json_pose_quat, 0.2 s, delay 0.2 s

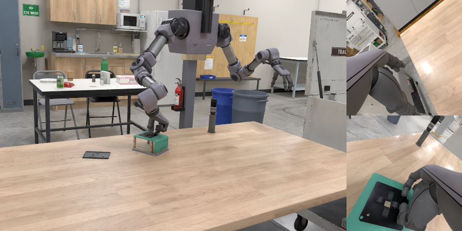R 313 -556 73, -11 -5 -99, -7 100 -4, 5, tips 15 32 108, 22 60 109, 5 43 68, -12 41 60, -27 39 54. L 447 341 271, 0 0 -100, -98 17 0, 96, tips 15 12 123, 26 -105 124, 5 -106 125, -16 -106 122, -40 -102 103. Base. Camera 1524 -1637 560, -69 68 -23, 69 72 6
{"right": {"position": [0.313, -0.556, 0.073], "rotation": [0.055, 0.033, -0.998, 0.021], "gripper": 0.005, "thumb": [0.015, 0.032, 0.108], "index": [0.022, 0.060, 0.109], "middle": [0.005, 0.043, 0.068], "ring": [-0.012, 0.041, 0.060], "little": [-0.027, 0.039, 0.054]}, "left": {"position": [0.447, 0.341, 0.271], "rotation": [0.000, 0.643, -0.766, 0.000], "gripper": 0.096, "thumb": [0.015, 0.012, 0.123], "index": [0.026, -0.105, 0.124], "middle": [0.005, -0.106, 0.125], "ring": [-0.016, -0.106, 0.122], "little": [-0.040, -0.102, 0.103]}, "base": [0.000, 0.000, 0.000]}

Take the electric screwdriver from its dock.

{"right": {"position": [0.312, -0.557, 0.077], "gripper": 0.007, "thumb": [0.016, 0.031, 0.108], "index": [0.022, 0.062, 0.109], "middle": [0.005, 0.043, 0.074], "ring": [-0.012, 0.040, 0.065], "little": [-0.027, 0.038, 0.058]}}
